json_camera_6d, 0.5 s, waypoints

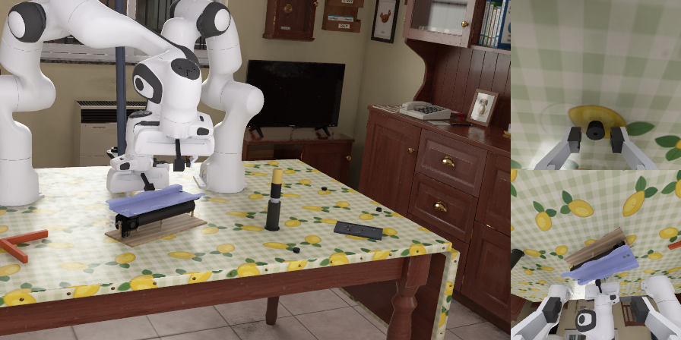R -215 -20 1642, -20 76 62, -96 -2 -28, 78. L -378 95 2062, -9 96 27, -86 7 -51, 32. Camera 699, 9 -96 -27
{"right": {"position": [-0.215, -0.020, 1.642], "rotation": [0.207, 0.647, -0.734, -0.959, -0.016, -0.284], "gripper": 0.078}, "left": {"position": [-0.378, 0.095, 2.062], "rotation": [0.509, 0.278, -0.815, -0.857, 0.070, -0.511], "gripper": 0.032}}

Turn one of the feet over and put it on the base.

{"right": {"position": [-0.215, -0.020, 1.642], "rotation": [0.207, 0.647, -0.734, -0.959, -0.016, -0.284], "gripper": 0.078}, "left": {"position": [-0.378, 0.095, 2.062], "rotation": [0.509, 0.278, -0.815, -0.856, 0.059, -0.514], "gripper": 0.003}}
